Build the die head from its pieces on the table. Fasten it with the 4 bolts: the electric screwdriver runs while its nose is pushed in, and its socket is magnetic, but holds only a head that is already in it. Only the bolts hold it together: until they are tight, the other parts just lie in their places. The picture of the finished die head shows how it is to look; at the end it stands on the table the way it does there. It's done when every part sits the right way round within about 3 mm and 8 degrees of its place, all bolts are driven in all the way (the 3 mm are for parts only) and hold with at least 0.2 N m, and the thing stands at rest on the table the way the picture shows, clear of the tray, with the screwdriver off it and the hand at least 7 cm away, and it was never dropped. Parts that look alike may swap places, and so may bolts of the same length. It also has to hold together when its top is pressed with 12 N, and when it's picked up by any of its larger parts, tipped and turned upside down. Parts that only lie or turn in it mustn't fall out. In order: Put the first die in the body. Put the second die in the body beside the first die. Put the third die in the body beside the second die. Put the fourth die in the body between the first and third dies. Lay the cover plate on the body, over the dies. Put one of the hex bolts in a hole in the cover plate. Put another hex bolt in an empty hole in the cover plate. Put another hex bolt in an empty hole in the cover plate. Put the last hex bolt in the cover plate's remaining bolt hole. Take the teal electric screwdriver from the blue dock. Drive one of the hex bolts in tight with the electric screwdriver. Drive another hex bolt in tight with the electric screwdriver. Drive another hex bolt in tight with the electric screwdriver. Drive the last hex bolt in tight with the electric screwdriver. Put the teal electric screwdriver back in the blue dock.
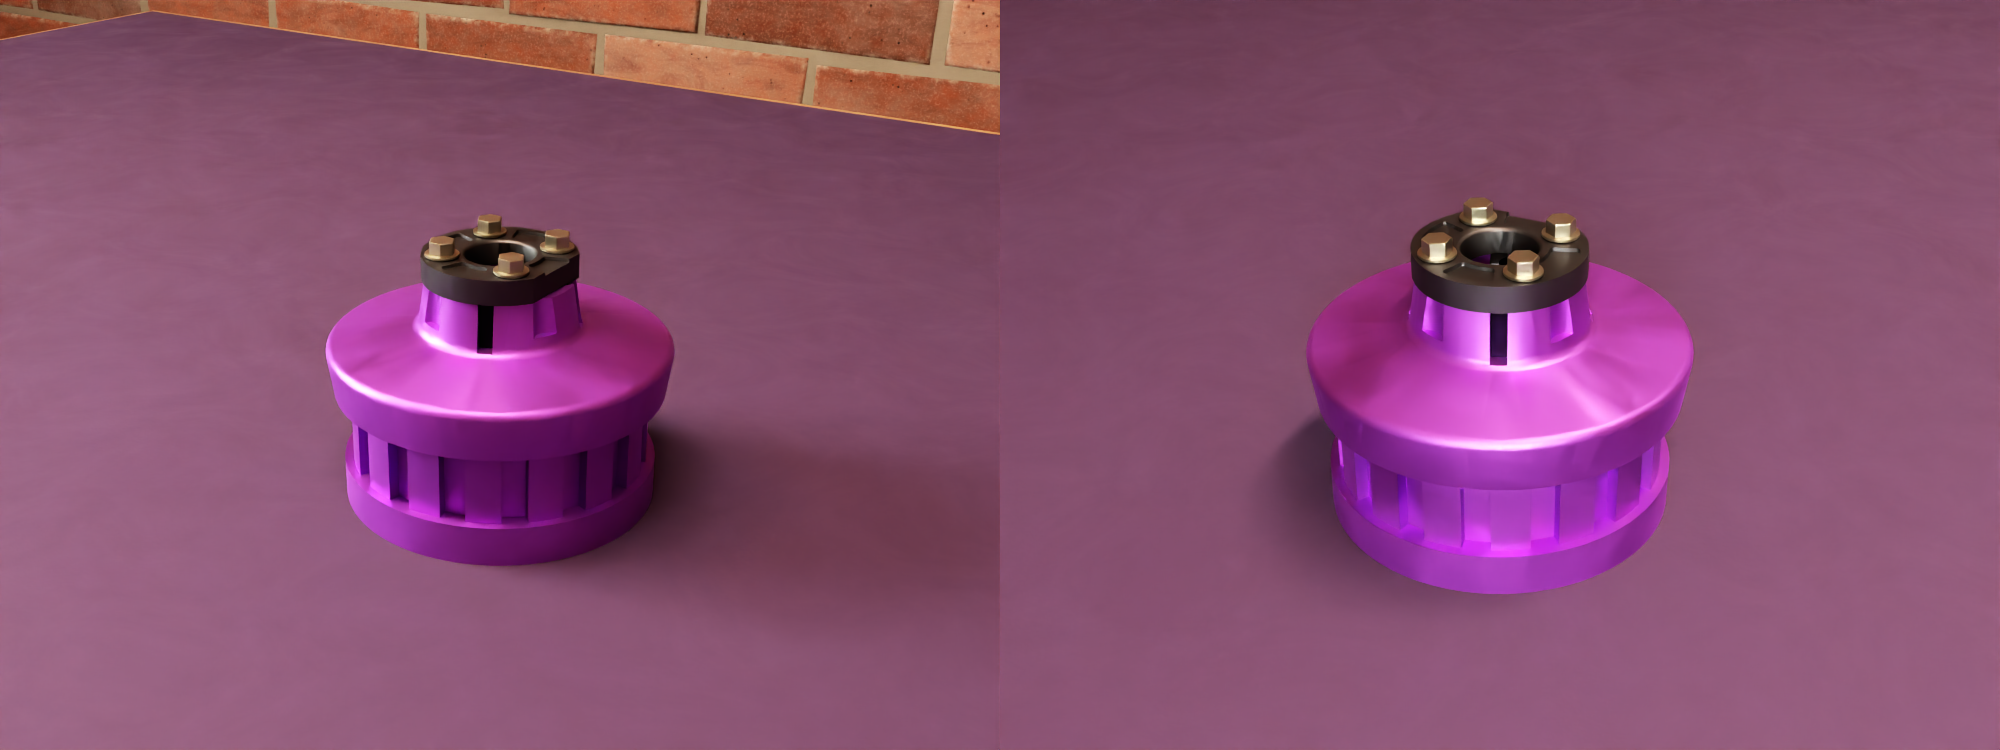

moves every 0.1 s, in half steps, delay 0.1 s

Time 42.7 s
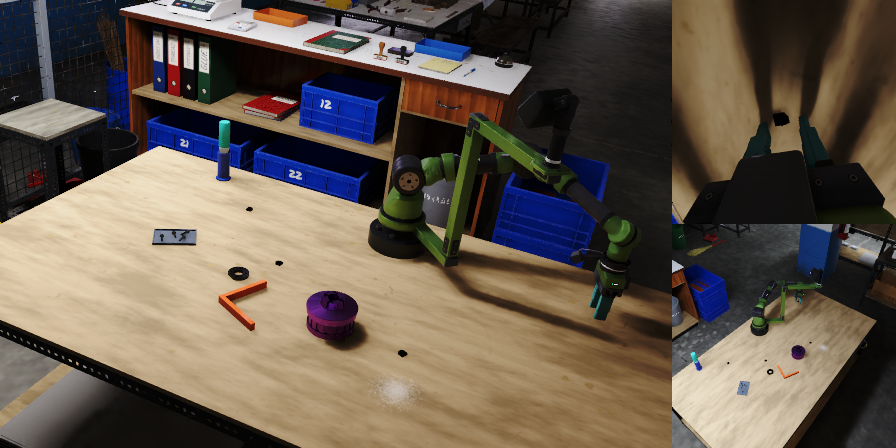C528 R685735604500600500485501401041e637659662

hold
R500502500500500500497
hold
R501502502502500499497
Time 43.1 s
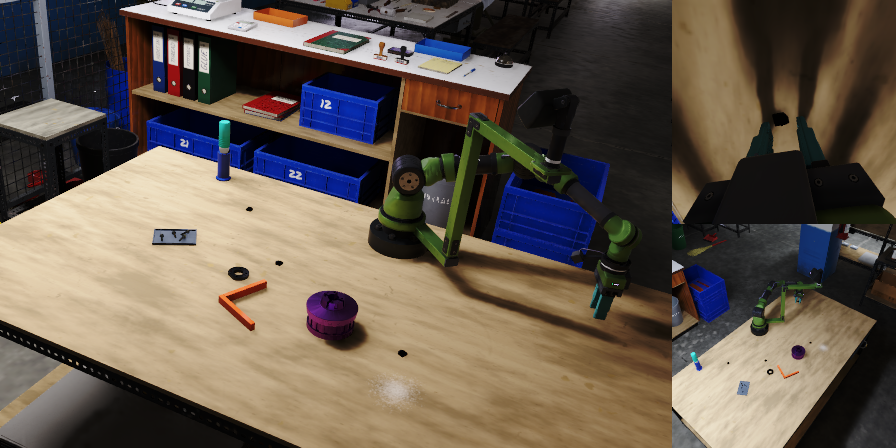C528 R685735604500600500485500401035e637660661

hold
R501502502500500500497
hold
R499502503502500499497
